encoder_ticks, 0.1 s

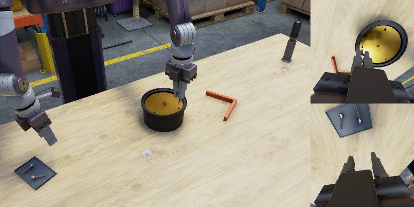R joints 23 71 15 75 24 26 31, 458 -311 856, -2 20 -98, -97 -24 -3, 46. L joints -6 76 -3 78 1 29 -63, 538 136 898, 1 0 -100, -93 -36 0, 9. Torso joints 870. Base. Camera 1209 -379 1517, -67 41 -62, 53 85 0
2309,2854,2223,2896,2319,2344,2401,46,1978,2913,2018,2934,2056,2373,1329,9,870,0,0,2048

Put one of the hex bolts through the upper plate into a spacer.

2337,2915,2188,2835,2165,2330,2489,46,1978,2914,2019,2934,2055,2371,1330,0,870,0,0,2048
